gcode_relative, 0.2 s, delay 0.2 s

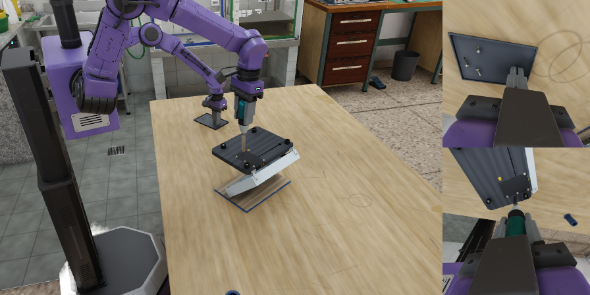R 459 -397 329, -9 -1 -100, 17 -98 0, 35. L 605 127 19, 0 1 -100, 37 -93 -1, 2. Base. Camera 7 -1210 827, 35 76 -55, 90 -43 -1

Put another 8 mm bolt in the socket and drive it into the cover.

T1 G91 G1 X-4.8 Y43.7 Z6.2 A0.0 B0.0 C0.0 S0.6
T2 G91 G1 X-21.7 Y-6.2 Z25.2 A-5.0 B2.3 C5.9 S0.1
